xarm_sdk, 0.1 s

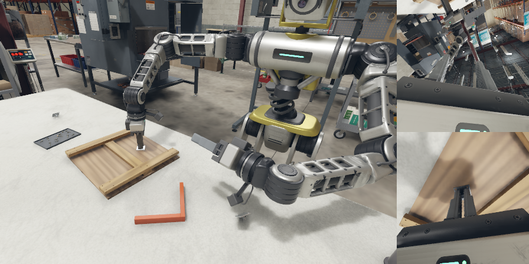R 402 -432 22, 0 0 -100, 71 70 0, 7. L 482 -84 208, -16 -99 -1, 78 -13 61, 53. Base. Camera 861 148 481, -73 -48 -48, -57 82 4
right.set_servo_cartesian([401.9, -432.1, 22.2, -180.0, -0.2, 134.4])
right.set_gripper_position(51)
left.set_servo_cartesian([482.0, -84.3, 208.5, 90.6, 52.4, -9.0])
left.set_gripper_position(413)
base.move(0.0, 0.0, 0.0)

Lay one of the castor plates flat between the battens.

right.set_servo_cartesian([401.8, -432.1, 22.0, -179.9, -0.3, 134.4])
right.set_gripper_position(128)
left.set_servo_cartesian([485.6, -80.3, 204.8, 93.9, 52.8, -6.6])
base.move(-0.1, 0.0, 0.0)
